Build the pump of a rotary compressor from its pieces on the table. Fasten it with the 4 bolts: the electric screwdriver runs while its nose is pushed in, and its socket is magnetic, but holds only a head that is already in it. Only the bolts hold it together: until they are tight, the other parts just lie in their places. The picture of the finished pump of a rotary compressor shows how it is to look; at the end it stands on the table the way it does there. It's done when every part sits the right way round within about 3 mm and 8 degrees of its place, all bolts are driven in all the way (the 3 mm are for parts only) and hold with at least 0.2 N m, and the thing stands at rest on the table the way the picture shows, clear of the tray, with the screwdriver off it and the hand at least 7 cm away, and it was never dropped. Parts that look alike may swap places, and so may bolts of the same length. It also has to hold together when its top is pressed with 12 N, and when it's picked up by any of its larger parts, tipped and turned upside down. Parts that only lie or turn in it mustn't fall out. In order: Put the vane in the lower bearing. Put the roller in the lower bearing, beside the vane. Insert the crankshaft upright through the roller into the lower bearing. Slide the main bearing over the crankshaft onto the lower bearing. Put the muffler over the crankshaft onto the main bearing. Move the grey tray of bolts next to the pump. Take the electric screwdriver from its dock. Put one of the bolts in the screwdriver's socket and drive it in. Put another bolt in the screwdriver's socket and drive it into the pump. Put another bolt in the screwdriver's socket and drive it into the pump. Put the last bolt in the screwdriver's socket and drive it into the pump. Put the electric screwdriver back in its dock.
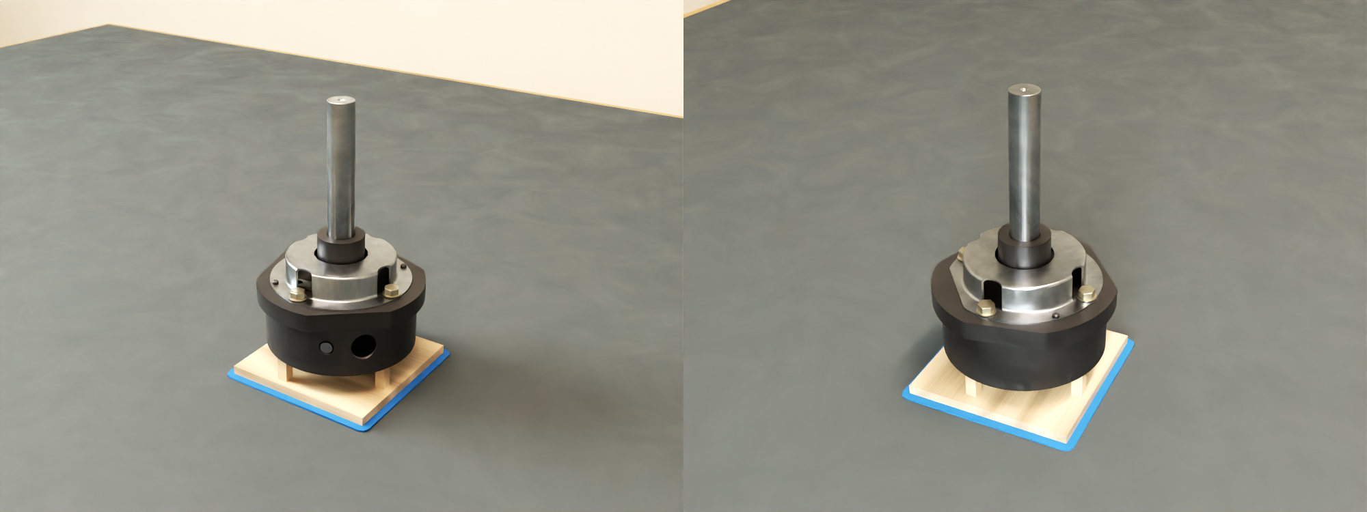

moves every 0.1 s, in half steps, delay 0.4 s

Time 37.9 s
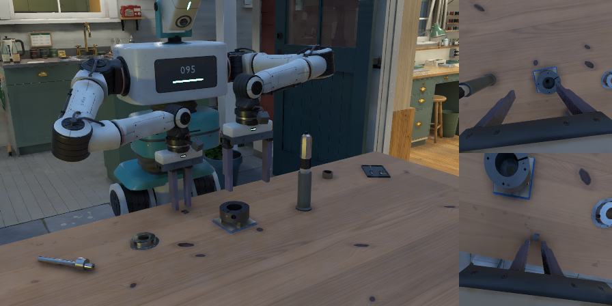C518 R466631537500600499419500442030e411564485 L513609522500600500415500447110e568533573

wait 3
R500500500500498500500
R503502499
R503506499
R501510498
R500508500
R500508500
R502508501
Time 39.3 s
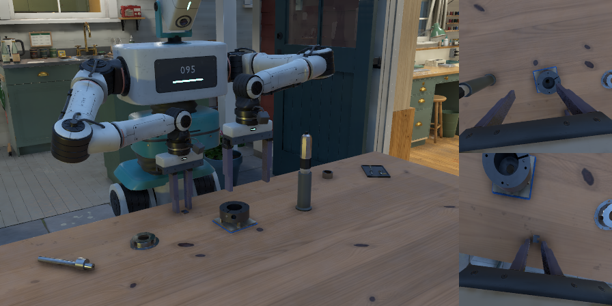C518 R466633537500600499420500441030e411565486 L513609522500600500415500447110e568532573

hold
hold
hold
hold
R500500500500500500470
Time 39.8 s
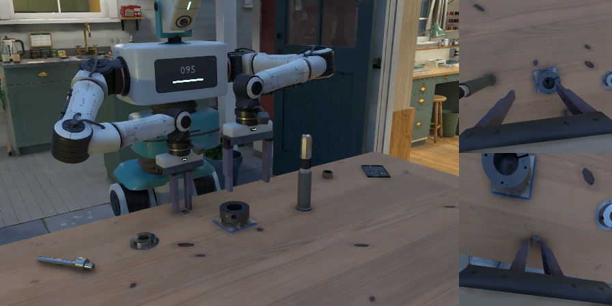C518 R466633537500600500420500441030e411565486 L513609522500600500415500447110e568533573

hold
hold
hold
hold
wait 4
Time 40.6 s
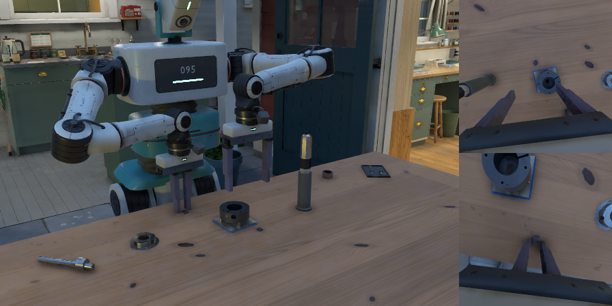C518 R466633537500600499420500441015e411565486 L513609522500600500415500447110e568532573

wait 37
R500498500
R500494500
R500488500
R501480498
R499474493501498498500
R493474486501498494500
R485478474503496488500
